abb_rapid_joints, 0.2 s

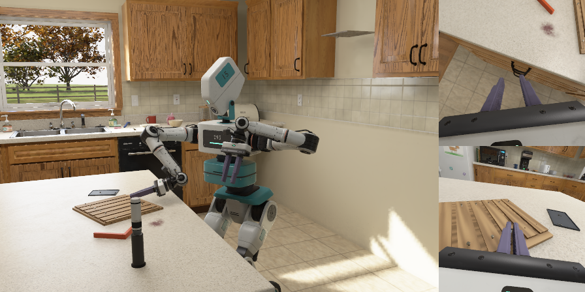R joints 99 12 -136 110 41 -109 -29, 531 -243 36, 72 -64 -28, -67 -75 0, 6. L joints 103 69 -78 132 -93 93 62, 419 268 171, 42 0 -91, 0 -100 0, 40. Torso joints 227. Base. Camera 1758 1255 594, -78 -60 -16, -61 79 -1
T_ROB_R: MoveAbsJ [98.6,11.7,-136.3,110.0,40.6,-108.6,-29.2], vmax, fine, tool0;
T_ROB_R: g_MoveTo 6.1;
T_ROB_L: MoveAbsJ [103.3,69.3,-78.4,132.0,-92.8,93.2,62.0], vmax, fine, tool0;
T_ROB_L: g_MoveTo 39.6;
Set_torso [226.6];
Set_base [0.0,0.0,0.0];

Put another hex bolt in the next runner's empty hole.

T_ROB_R: g_MoveTo 0.0;
